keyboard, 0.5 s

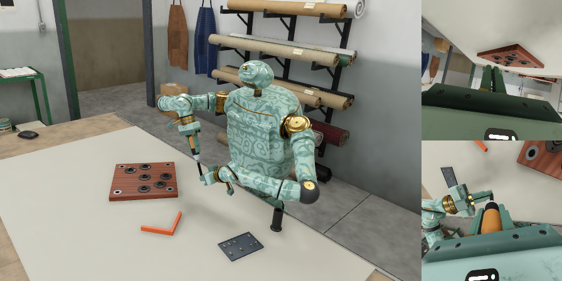R -46 629 1267, 27 91 -31, -60 41 69, 31. L -4 745 1221, -55 53 64, -75 1 -66, 4. Base. Camera 863, 2 42 91, 100 -4 0

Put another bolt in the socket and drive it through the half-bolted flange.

R> a2 r3 w1 x31 L> z11
